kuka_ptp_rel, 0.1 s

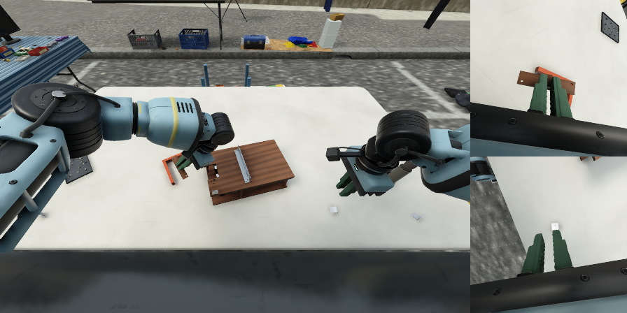R joints 84 66 -68 128 -100 95 149, 378 -300 182, 0 -1 -100, 100 1 0, 14. L joints 111 10 -118 79 85 -105 22, 495 187 131, -9 69 -72, 74 53 42, 7. Torso joints 455. Base. Camera 160 0 604, 62 0 -78, 0 -100 0

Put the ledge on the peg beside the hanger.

R: PTP_REL {A1 0.03, A2 -0.06, A3 0.00, A4 0.00, A5 0.00, A6 0.05, A7 0.05}
L: PTP_REL {A1 -0.54, A2 -2.71, A3 1.00, A4 -3.54, A5 1.00, A6 -1.43, A7 -6.59}
L: GRIP(0.0)
